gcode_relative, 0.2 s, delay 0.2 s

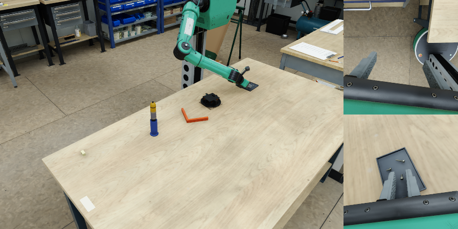R 552 -159 23, 16 80 -58, 98 -21 -2, 20. L 337 475 407, 0 0 -100, -19 -98 0, 92. Base. Camera 1376 -1686 960, -59 56 -59, 69 73 0

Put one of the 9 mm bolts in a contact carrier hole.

T1 G91 G1 X0.5 Y0.3 Z-1.3 A0.0 B0.0 C0.0 S16.1
